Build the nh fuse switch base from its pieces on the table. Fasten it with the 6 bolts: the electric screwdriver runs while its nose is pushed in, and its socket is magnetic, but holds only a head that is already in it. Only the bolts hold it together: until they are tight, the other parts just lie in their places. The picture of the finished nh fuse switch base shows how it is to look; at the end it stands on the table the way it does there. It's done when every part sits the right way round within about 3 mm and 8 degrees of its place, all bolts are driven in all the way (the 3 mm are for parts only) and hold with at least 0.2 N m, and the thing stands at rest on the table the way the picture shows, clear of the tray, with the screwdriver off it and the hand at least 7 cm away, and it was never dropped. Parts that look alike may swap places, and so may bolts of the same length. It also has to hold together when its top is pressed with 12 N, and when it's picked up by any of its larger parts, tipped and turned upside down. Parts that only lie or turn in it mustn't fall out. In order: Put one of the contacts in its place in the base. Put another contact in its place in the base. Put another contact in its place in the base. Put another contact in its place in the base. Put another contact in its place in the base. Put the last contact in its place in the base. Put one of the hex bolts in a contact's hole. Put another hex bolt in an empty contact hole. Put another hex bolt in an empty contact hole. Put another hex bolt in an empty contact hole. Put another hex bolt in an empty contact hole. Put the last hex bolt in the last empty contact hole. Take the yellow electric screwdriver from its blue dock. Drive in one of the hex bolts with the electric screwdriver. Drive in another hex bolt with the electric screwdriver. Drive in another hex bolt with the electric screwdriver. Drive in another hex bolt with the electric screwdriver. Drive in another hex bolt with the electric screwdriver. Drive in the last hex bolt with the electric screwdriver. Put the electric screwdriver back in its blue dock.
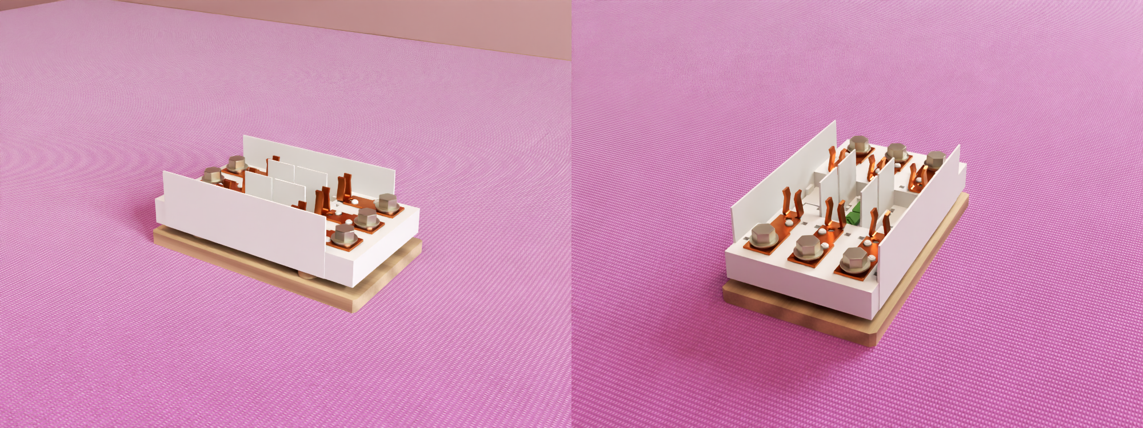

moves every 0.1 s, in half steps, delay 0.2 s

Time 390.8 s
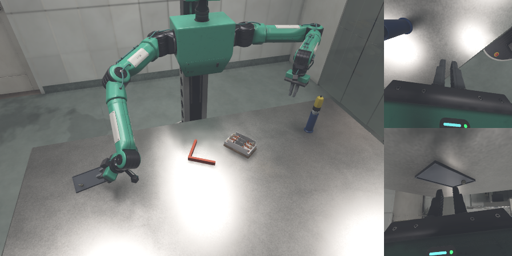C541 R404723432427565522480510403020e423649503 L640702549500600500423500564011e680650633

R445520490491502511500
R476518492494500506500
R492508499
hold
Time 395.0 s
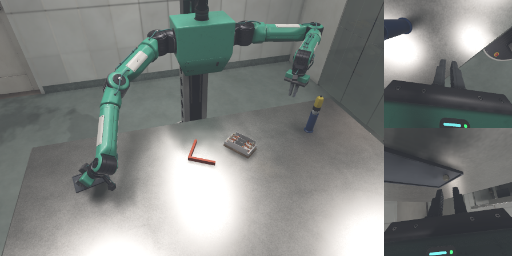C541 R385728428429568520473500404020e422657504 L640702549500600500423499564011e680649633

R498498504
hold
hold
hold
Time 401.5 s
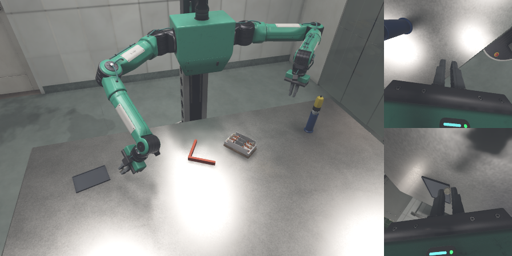C541 R431725439437578505555549433014e416643506 L640702549499600500423499564011e680648633

R600496527531444492500 Le500508496
R601492525531444492500
R600494527531446492500
R598500528528444494500
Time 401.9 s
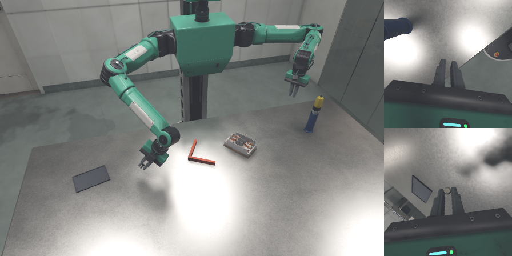C541 R455723445442581498580556478014e424639503 L640702549499600500423499564011e680649633

R598496526526442496500
R599494524526442496500
R599494524526442498500
R600496527526442500500
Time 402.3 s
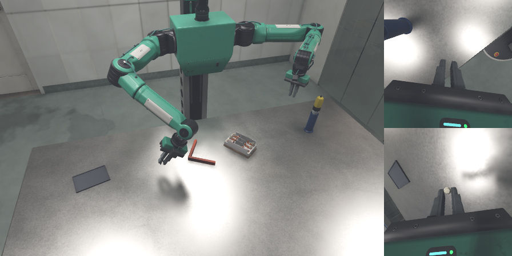C541 R474723449446584493582554519014e431639501 L640702549499600500423499564011e680649633

R600496527526440500500
R602492527524440500500
R600492527524440502500
R598494528522440503500
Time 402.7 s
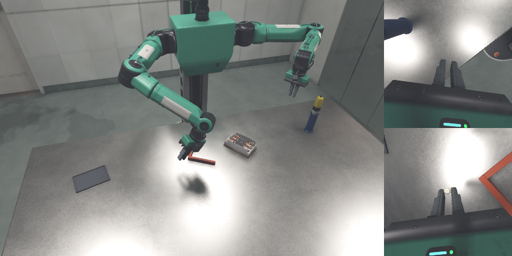C541 R498722455452586486561545565014e446638497 L640702549499600500423499564011e680649633

R598494528522440503500
R598494528520440505500
R598494528520440507500
R598494528520440507500
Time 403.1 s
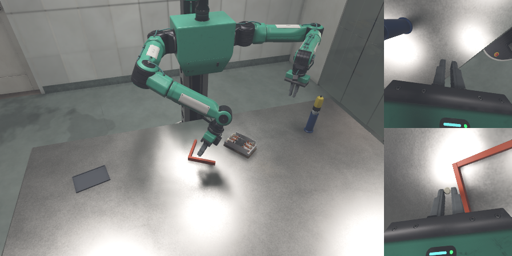C541 R517721460456587480530535589014e456638496 L640702549499600500423499564011e680649633

R598494526520438507500e580498509
R597494526517438509500 Le500502496
R598492526515438511500
R598492526515440511500
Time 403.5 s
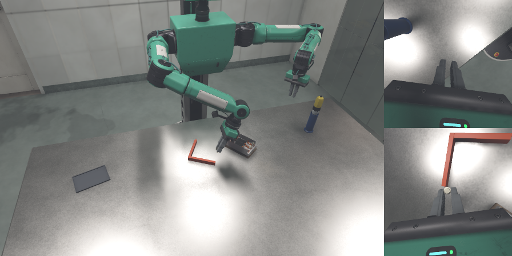C541 R538720465460588474486522597014e472638497 L640702549499600500423499564011e680650633

R598496526515440511500
R597496526513440513500
R591504526511444513500
R573512521509454511500
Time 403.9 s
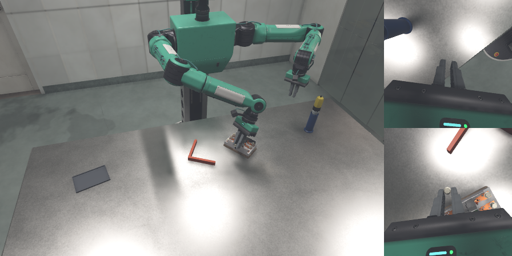C541 R559719471465588468444508583014e489638501 L640702549499600500423499564011e680650633

R543520513506470506500
R516522505
R500512502500496500500
R498502500
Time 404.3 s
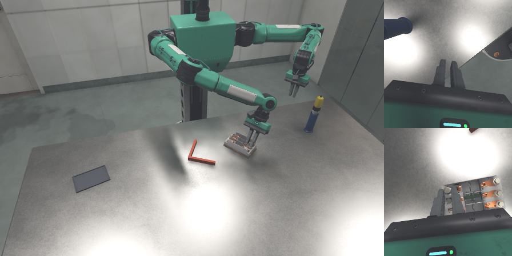C541 R573723474469588464423499564014e502641506 L640702549499600500423499564011e680650633

R498498502
hold
hold
hold
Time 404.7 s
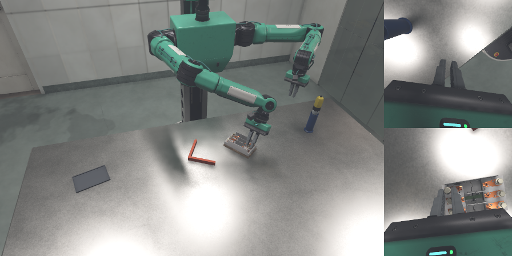C541 R573724474469588463422499563014e503643506 L640702549499600500423499564011e680650633

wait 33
R498500500498500498500
R498504500496500496500
R496506502
R496506502
R498504500
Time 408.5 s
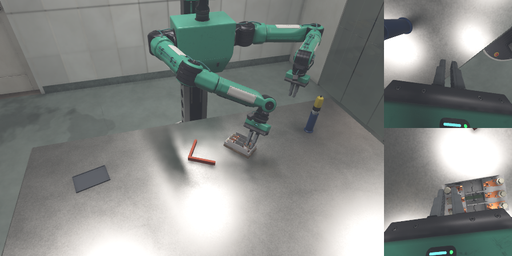C541 R573724474470588462422501563014e502643506 L640702549499600500423499564011e680650633

R498504500
R498504502
R498506502
R498504502
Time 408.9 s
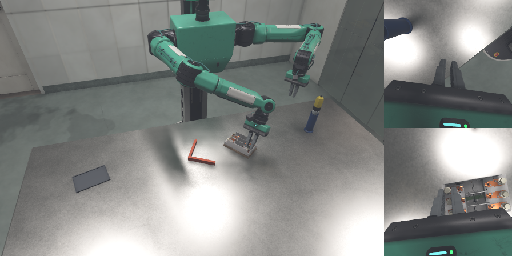C541 R573726474471588462423501563014e502643506 L640702549499600500423499564011e680650633

R498504500
R498504502
R498506502
R498496502
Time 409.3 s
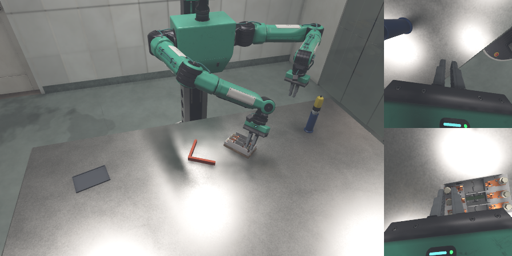C541 R573727474471588462423502563014e502644506 L640702549499600500423499564011e680650633

hold
hold
hold
hold
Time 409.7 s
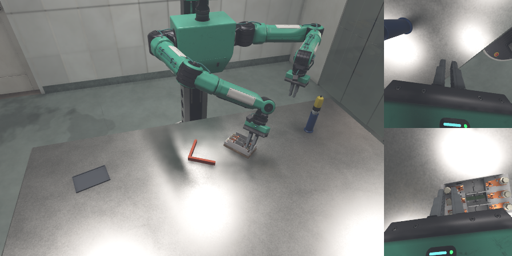C541 R573727474471588462423502563014e502644506 L640702549499600500423499564011e680650633

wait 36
R498500500
R496500500
hold
hold
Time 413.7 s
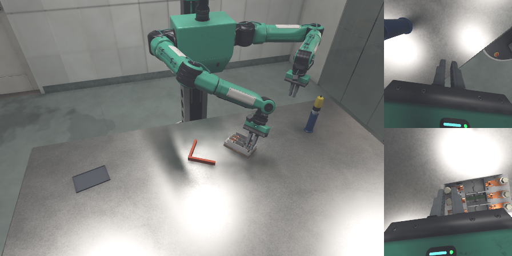C541 R573727474471588462423501563014e502644506 L640702549499600500423499564011e680650633

hold
R496498500
hold
R498500500
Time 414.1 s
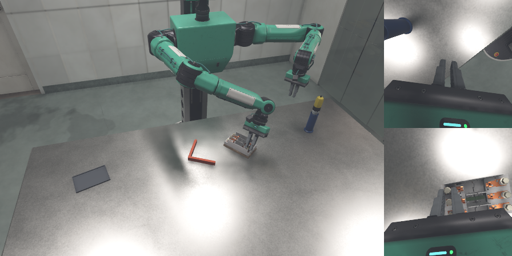C541 R573727474471588462423502563014e502644506 L640702549499600500423499564011e680650633

R498502502
R498504502
R498502502
R498502502
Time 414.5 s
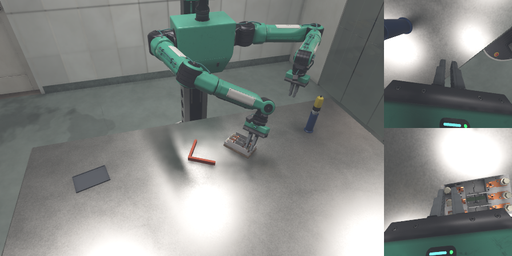C541 R573728474471588462423501563014e502645506 L640702549499600500423499564011e680650633

hold
hold
hold
hold
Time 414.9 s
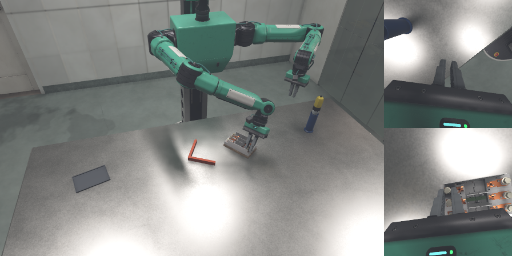C541 R573729474471588462423501563014e502645506 L640702549499600500423499564011e680650633

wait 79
R498498500500500500514
R498498500500500500506
hold
hold
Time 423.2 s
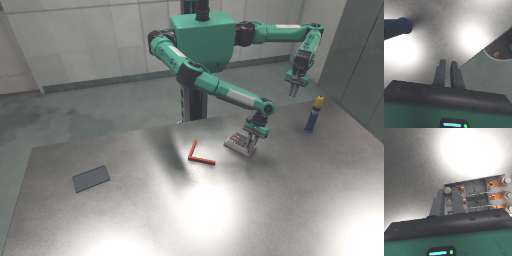C541 R573728474471588462423501563026e502645506 L640702549499600500423499564011e680650633

R498496502 L500494500500500500508
R498492504 L505480492
R498484504 L511462483500500500519
R500476504 L522440471
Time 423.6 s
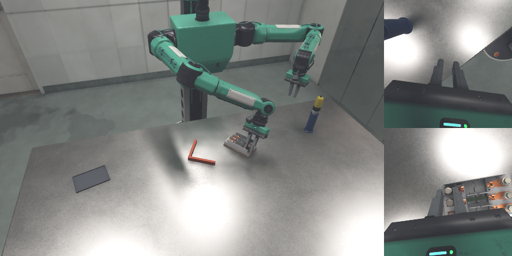C541 R573728474471588462423501563020e502645506 L640702549499600500423499564019e680650633

R500470506500498498509 L531422460500500498519
R497466510502490498500 L533412454
R491468515504476496526 L535414450500500500512
R484476523507456492500 L540426442
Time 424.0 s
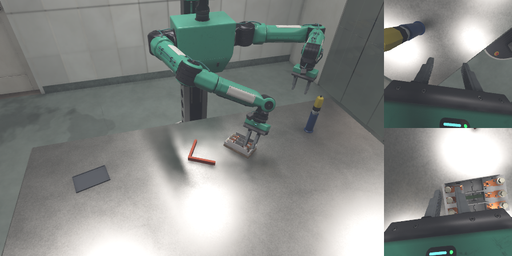C541 R573724475472588462422502562029e502642506 L646689542500600500423499564057e680648628

R476484527507438488529 L546446433
R472492528503428488500 L551476425498500498500e492490439
R472498530499426490519 L549510431
R472500532493424491500 L539546450
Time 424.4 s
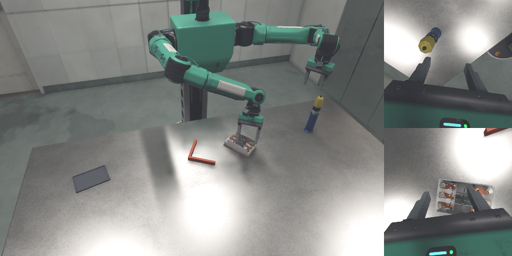C541 R569719480495591458403506525079e485635500 L656675527499600500423499564069e679645613

R472500532487424491506 L524566473500500498504
R470502532481426491500 L509556491
R470502532475428490500 L500534498
R470508532468430492500
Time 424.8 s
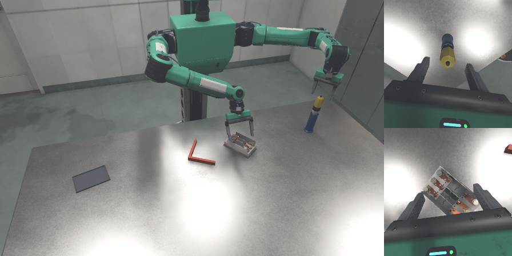C541 R564719486521587455404511476100e471632498 L662685519499600501423499564073e679647609

R472520530466436492500 L498502502
R478542525470448494500
R485554519476462494500e458574495 L498500502500500500503
R491548509486482497500e470578498 Le500498498
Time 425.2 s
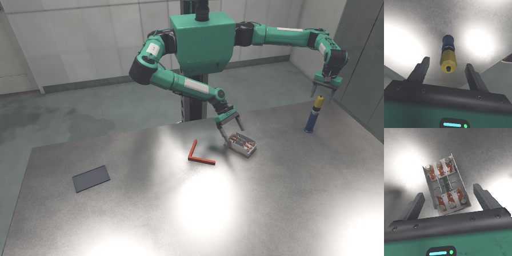C541 R558723492548575454427505432100e455634497 L662688519500600500423500564073e679649610

R496530502 L498498502500500500496
R498516502
hold
hold
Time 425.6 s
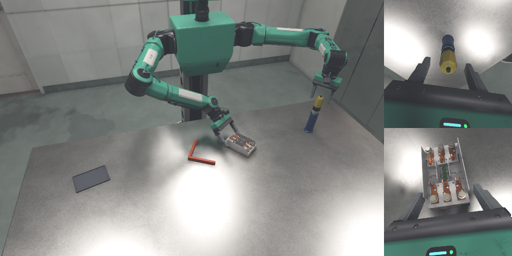C541 R557732493555570454436500423100e449647496 L662688519500600500423500564070e679649610

hold
hold
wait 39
R498502502
R498504500498498498460
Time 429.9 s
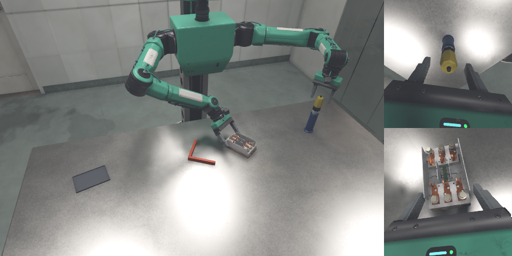C541 R557732494555570454436500423100e449647496 L662688519500600500423500564070e679648610

R498504500498498498460
R498502500500500500460
R498500502500500500490
R498500502500500500490
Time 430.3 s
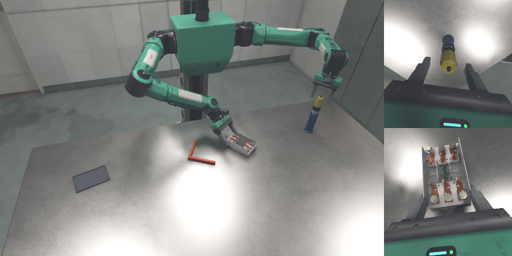C541 R557733494556569454437500423079e448649497 L662688519500600500423500564070e679648610

R498502502500500500490
R498506500
R498510500
R498514500
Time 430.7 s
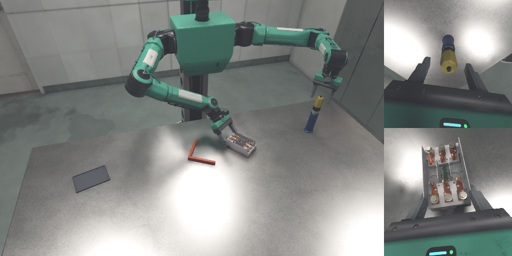C541 R557733494556569454437500423079e448649497 L662688519500600500423500564070e679648610

hold
hold
hold
hold
hold
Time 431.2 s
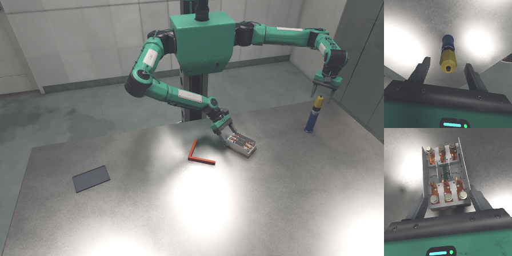C541 R557733494556569454437500423079e448649497 L662688519500600500423500564070e679648610

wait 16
L498498500500500500503
L498502500500506500500
L498506500498514500488
L496512500498526500500
L496516500500534500481
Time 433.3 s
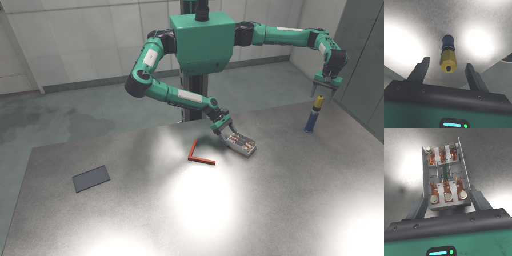C541 R557733494556569454437500423079e448649497 L662688519500600500424500566073e679648610

L496526500500538500500
L498534500500534500485
L498538500500522498500
L498538500
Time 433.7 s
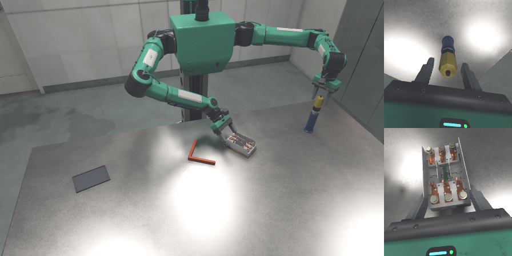C541 R557733494556569454437500423079e448649497 L662692519499600500441500581054e679650610

L498530500
L498518500
hold
L498500502500500500503
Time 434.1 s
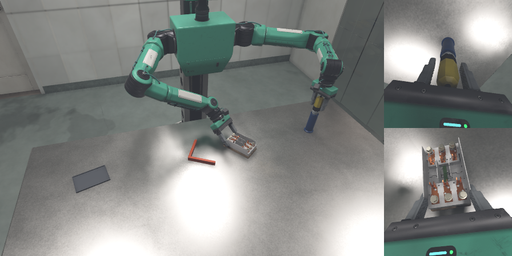C541 R557733494556569454437500423079e448649497 L662700519500600500449500586050e679652611

hold
L498498500500500500460
L498500500500500500460
L498500500500500500462
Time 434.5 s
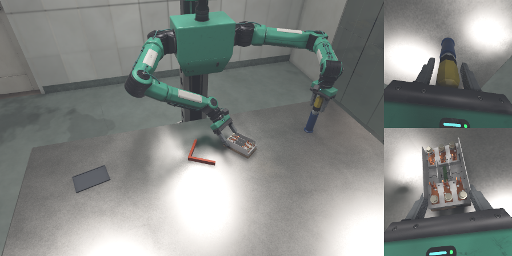C541 R557733494556569454437500423079e448649497 L662701519500600500449500586053e679652611

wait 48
L498498500
L498494500
L498486500
L498472500
